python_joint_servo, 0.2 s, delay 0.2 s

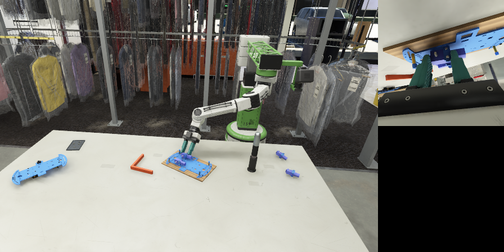R joints 17 96 107 65 -58 -58 -67, 869 -509 41, 66 -26 -70, 47 88 11, 37. Torso joints 242. Base. Camera 2006 -405 810, -88 -7 -46, -9 100 2
arm.servo_j([0.295, 1.671, 1.869, 1.137, -1.006, -1.018, -1.172])
arm.gripper.move(0.037)
torso.move(0.242)
base.move(0.000, 0.000, 0.000)

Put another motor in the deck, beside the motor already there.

arm.servo_j([0.297, 1.634, 1.793, 1.006, -1.179, -1.033, -0.963])
arm.gripper.move(0.025)
